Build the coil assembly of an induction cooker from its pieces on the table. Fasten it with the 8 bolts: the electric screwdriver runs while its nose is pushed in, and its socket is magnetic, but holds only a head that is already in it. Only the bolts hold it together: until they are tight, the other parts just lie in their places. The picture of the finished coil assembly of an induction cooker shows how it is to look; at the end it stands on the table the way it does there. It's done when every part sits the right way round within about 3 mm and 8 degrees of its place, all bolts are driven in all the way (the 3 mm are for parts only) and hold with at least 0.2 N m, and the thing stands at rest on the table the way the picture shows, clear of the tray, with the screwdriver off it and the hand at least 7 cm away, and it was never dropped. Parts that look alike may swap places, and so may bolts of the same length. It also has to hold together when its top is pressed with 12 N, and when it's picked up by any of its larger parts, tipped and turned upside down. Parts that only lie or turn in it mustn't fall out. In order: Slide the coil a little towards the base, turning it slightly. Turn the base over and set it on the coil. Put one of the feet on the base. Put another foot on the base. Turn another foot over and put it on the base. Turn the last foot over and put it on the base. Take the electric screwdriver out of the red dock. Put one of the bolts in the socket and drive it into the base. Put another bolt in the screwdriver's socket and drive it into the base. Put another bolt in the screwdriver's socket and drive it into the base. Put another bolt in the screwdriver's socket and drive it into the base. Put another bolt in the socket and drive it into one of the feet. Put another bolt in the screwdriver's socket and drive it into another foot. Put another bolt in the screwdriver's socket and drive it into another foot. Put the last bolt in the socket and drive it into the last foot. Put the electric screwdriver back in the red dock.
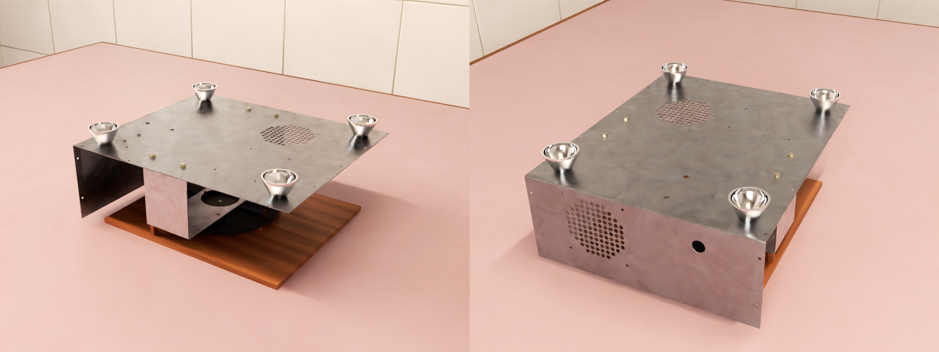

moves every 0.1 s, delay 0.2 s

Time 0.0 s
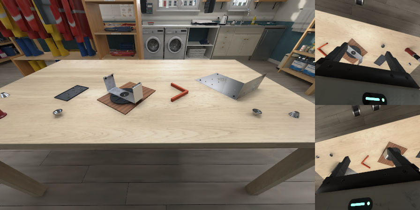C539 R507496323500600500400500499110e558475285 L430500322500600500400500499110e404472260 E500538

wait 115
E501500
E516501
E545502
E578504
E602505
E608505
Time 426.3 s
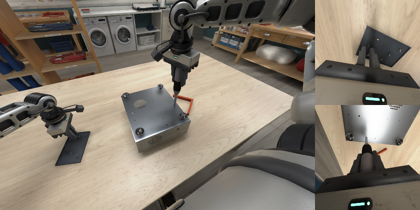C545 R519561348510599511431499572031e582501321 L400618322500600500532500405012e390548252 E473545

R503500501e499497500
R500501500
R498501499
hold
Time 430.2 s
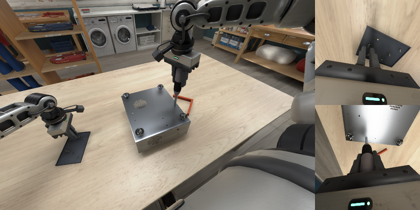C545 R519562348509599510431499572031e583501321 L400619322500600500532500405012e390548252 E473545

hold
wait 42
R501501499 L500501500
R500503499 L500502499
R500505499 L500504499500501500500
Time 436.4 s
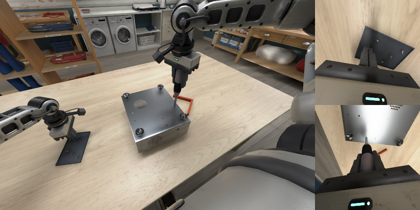C545 R519563349508599510431498572031e583502321 L400622321500600500530500404002e390550252 E473545

L500500499
R501504499 L500496499
L500491500
R501504499 L500487501
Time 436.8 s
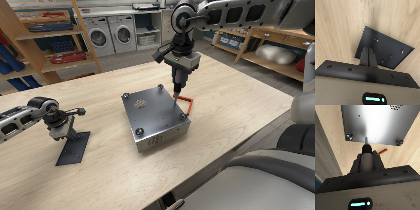C545 R519563349508599510431498572031e583502321 L400622321500600500530500404002e390550252 E473545

L500490500
L500494500
hold
R500504499
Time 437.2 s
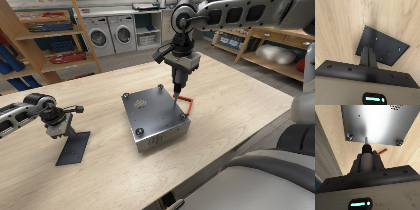C545 R519563349508599510431498572031e583502321 L400618321500600500530500404002e389548252 E473545

hold
L500500500
R501505499
hold
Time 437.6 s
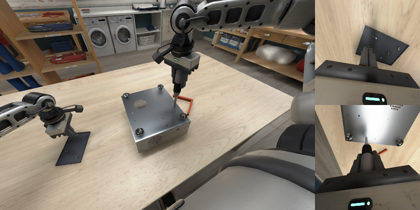C545 R519563348509599510431499572031e583502321 L400617321500600500530500404002e389547251 E473545

hold
hold
hold
hold
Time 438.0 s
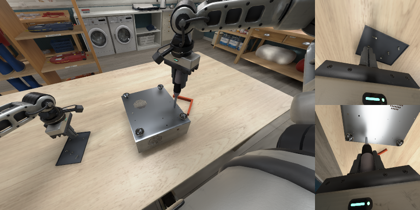C545 R519564348509599510431499572031e583502321 L400617321500600500530500404002e389547251 E473545

hold
hold
hold
hold
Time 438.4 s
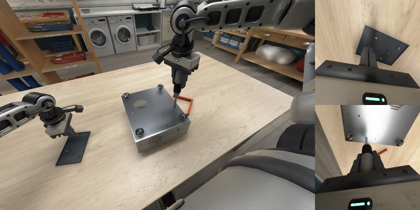C545 R519564348509599510431499572031e583502321 L400617321500600500530500404002e389547251 E473545

hold
hold
hold
hold
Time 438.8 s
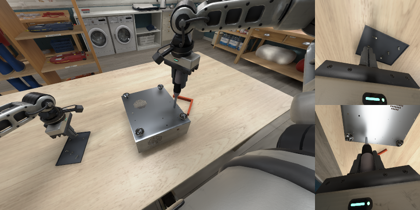C545 R519564348509599510430499571031e583502321 L400617321500600500530500404002e389547251 E473545

hold
hold
hold
hold
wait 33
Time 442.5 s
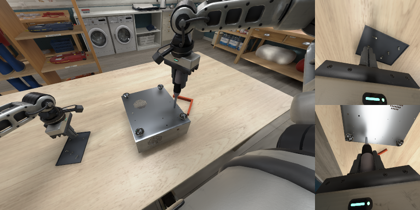C545 R519564348509599510431499572031e583502321 L400617321500600500530500404002e389547251 E473545

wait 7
R501501499
R501498499 L500499501
R500490498 L500495500500500499500
R498480496498499499500e497490496 L502491498501500498500
R494468491499497500500 L504483495502500496500e491492491
R490463487500495500500 L506476494503499494500
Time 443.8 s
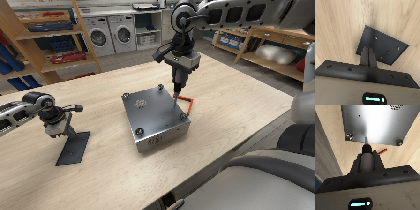C545 R519562348509599510431499572031e583502320 L400616321501600500530500404002e389547251 E473545

R486460482500493500500 L508469492505498491500
R482460478500491500500 L511466488506498488500
R476462475500489500500e484477496 L512465485507498486500
R472466473500488501500 L513467484507498485500
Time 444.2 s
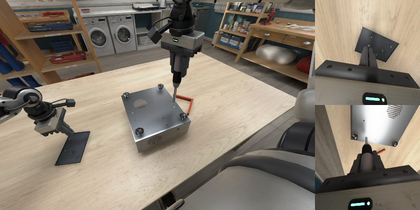C545 R515547343508599509426500567031e580494318 L403606319509599505531502405002e384543245 E473545

R468469472499487501500 L515470483507498484500
R467472471499486500500 L516472481507498483500
R466475470500486500500e470479494 L516474480508497482500
R464477469500486501500 L517476479508497481500
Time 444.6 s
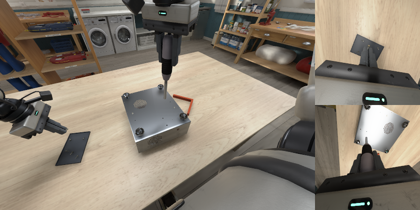C545 R503532331506599510415500553031e571486317 L409591312530594517535506406002e377541232 E473545

R464479469500486501500 L518477479508498481500
R464482469500486500500e466484492 L519478479508498481500
R464484469500485500500 L520480479508498481500
R463486468500484500500 L520481478508498480500
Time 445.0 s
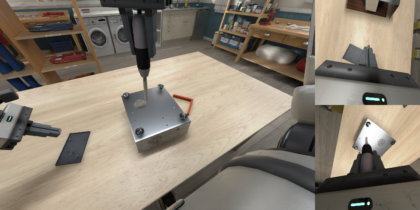C545 R488521318504599511406500533031e557477315 L416580303553580529540507409002e374541216 E473545

R462491470500484500500e463491489 L522483479509499479500
R460496472501485501500 L524486480509499479500
R459502474501485501500 L527489483508499479500
R459508475500484500500 L530491486508499479500
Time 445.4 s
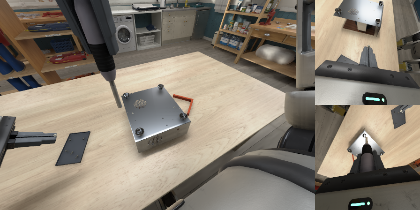C545 R472516304502599512401500510031e541472310 L425572293572556540545506411002e375541200 E473545

R464517480500486500500e466504492 L531495491507499482500
R471523484501489501500 L530499495505499485500
R481524490501492501500 L528502499504500489500
R488522495500495500500 L523503503503500494500
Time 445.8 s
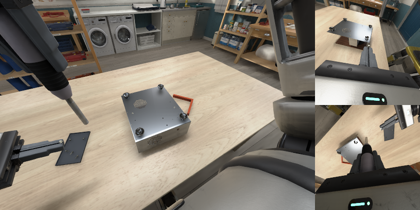C545 R454520293499599512401500488031e524473306 L438568287584528547548502412002e377542192 E473545

R494516498 L515503504501500497500
R498509499 L508502502
L503501501
R501500500
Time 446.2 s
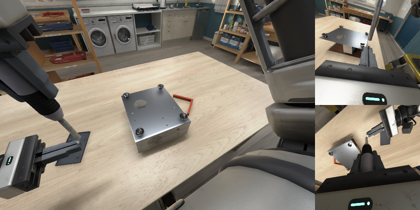C545 R448529290497599513402500479031e518476306 L448569288586516548548501413002e377548194 E473545

hold
hold
hold
hold
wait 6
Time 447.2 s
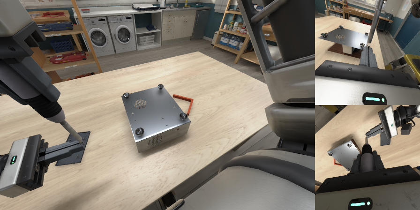C545 R448530290497599513402500480031e518476307 L448570288586516548548500412002e377548195 E473545

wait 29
R499501499
R498503498
R499503498
R500502499
R500502501
R499502501
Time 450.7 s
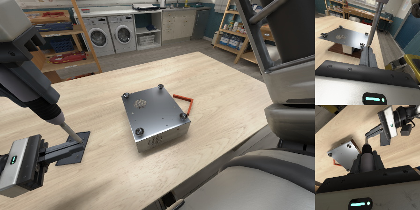C545 R448531289497599513402500480031e517476307 L448570288586516548548500412002e377548195 E473545

hold
R499500499
R500500498
R501500498
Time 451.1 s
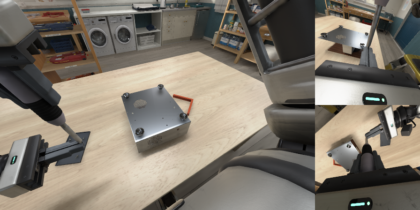C545 R448532290497599513402500480031e517477307 L448570288586516548548500412002e377548195 E473545

R502500499
R502500501
R501500502
R500501502 L500499500
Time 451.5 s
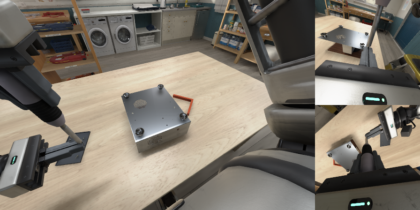C545 R448532289497599513402500480031e517477307 L448570288586516548548500412002e377548195 E473545

hold
R499500500
R499500499501505500500
R500500499501513500500
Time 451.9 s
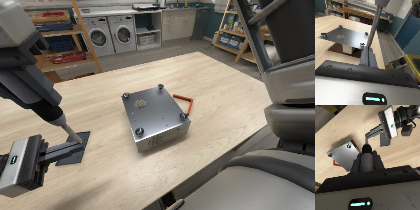C545 R448532290497599512402500480031e517477307 L448570288586516548548500413002e377548195 E473545

R501500500500518500500
R501501500500519500500e500494492
R501501500501519500500
R501500499501519500500
